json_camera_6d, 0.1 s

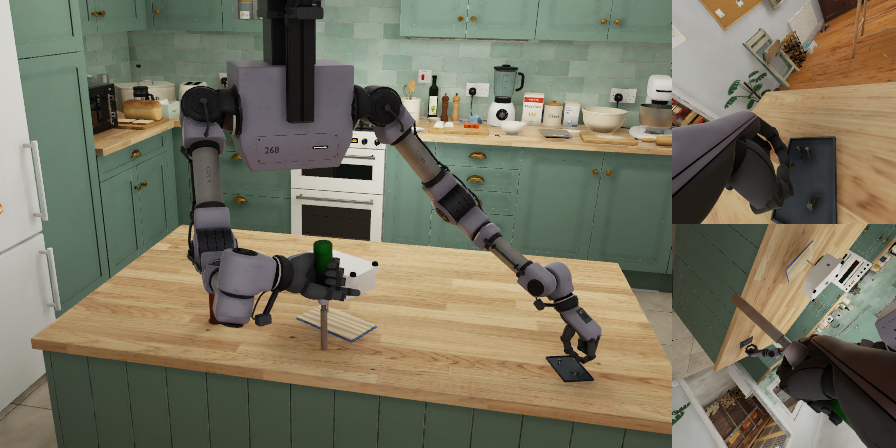R 35 123 1190, 99 14 -8, 8 0 100, 0, tips 33 78 94, 26 110 122, 5 36 69, -11 31 66, -25 27 67. L 626 354 1655, -2 94 34, -69 -26 67, 0, tips 15 -39 108, 21 -51 109, 5 -44 67, -12 -41 59, -27 -39 54. Base. Camera 901, 1 -94 -33
{"right": {"position": [0.035, 0.123, 1.190], "rotation": [-0.143, 0.990, 0.009, 0.078, 0.002, 0.997], "gripper": 0.000, "thumb": [0.033, 0.078, 0.094], "index": [0.026, 0.110, 0.122], "middle": [0.005, 0.036, 0.069], "ring": [-0.011, 0.031, 0.066], "little": [-0.025, 0.027, 0.067]}, "left": {"position": [0.626, 0.354, 1.655], "rotation": [-0.721, 0.219, -0.657, -0.693, -0.255, 0.675], "gripper": 0.000, "thumb": [0.015, -0.039, 0.108], "index": [0.021, -0.051, 0.109], "middle": [0.005, -0.044, 0.067], "ring": [-0.012, -0.041, 0.059], "little": [-0.027, -0.039, 0.054]}, "base": [0.000, 0.000, 0.000]}

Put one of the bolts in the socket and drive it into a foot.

{"right": {"position": [0.037, 0.084, 1.209], "rotation": [-0.074, 0.997, -0.011, 0.091, 0.017, 0.996], "gripper": 0.000, "thumb": [0.033, 0.078, 0.094], "index": [0.026, 0.110, 0.121], "middle": [0.005, 0.043, 0.058], "ring": [-0.012, 0.040, 0.049], "little": [-0.027, 0.038, 0.045]}, "left": {"position": [0.601, 0.334, 1.637], "rotation": [-0.731, 0.173, -0.660, -0.676, -0.312, 0.667], "gripper": 0.000, "thumb": [0.016, -0.042, 0.107], "index": [0.021, -0.047, 0.107], "middle": [0.005, -0.044, 0.067], "ring": [-0.011, -0.041, 0.059], "little": [-0.027, -0.039, 0.054]}, "base": [0.000, 0.000, 0.000]}
